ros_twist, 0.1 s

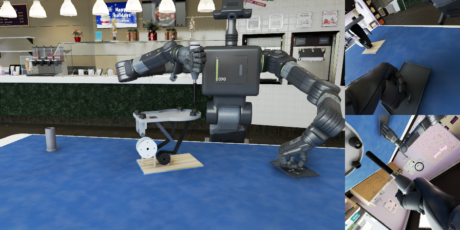R 553 -140 369, 100 1 -9, -2 99 -13, 0, tips 36 65 102, 20 36 72, 5 34 71, -8 29 67, -21 28 66. L 520 203 -1, -13 5 -99, 31 95 1, 0, tips 17 -39 105, 20 -52 107, 6 -44 66, -10 -41 59, -21 -40 53. Base. Camera 1491 -43 381, -97 -17 -20, -18 98 -1

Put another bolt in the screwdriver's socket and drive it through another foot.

right_twist: {linear: {x: 0.002, y: 0.003, z: 0.000}, angular: {x: 0.00, y: 0.00, z: 0.00}}
right_gripper: {position: 0.000}
right_thumb: {thumb_x: 0.000, thumb_y: 0.000, thumb_z: 0.000}
right_index: {index_x: 0.000, index_y: 0.000, index_z: 0.000}
right_middle: {middle_x: 0.000, middle_y: 0.000, middle_z: 0.000}
right_ring: {ring_x: 0.000, ring_y: 0.000, ring_z: 0.000}
right_little: {little_x: 0.000, little_y: 0.000, little_z: 0.000}
left_twist: {linear: {x: -0.004, y: 0.004, z: 0.031}, angular: {x: 0.00, y: 0.00, z: 0.00}}
left_gripper: {position: 0.000}
left_thumb: {thumb_x: 0.000, thumb_y: 0.000, thumb_z: 0.000}
left_index: {index_x: 0.007, index_y: 0.020, index_z: 0.001}
left_middle: {middle_x: 0.000, middle_y: 0.000, middle_z: -0.010}
left_ring: {ring_x: 0.001, ring_y: -0.006, ring_z: -0.014}
left_little: {little_x: 0.000, little_y: 0.000, little_z: 0.000}
cmd_vel: {linear: {x: 0.000, y: 0.000}, angular: {z: 0.00}}
